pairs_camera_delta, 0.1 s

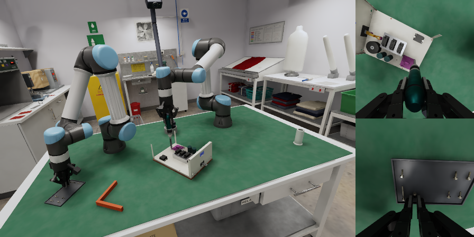R -562 318 850, -10 90 42, -23 39 -89, 8. L -55 10 989, 8 92 38, -96 -3 28, 30. Camera 1360, -8 -92 -38

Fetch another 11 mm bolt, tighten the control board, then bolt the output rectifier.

R: position x=+0 y=-1 z=+0 grip=-6 | L: position x=+1 y=+1 z=+0 grip=-10
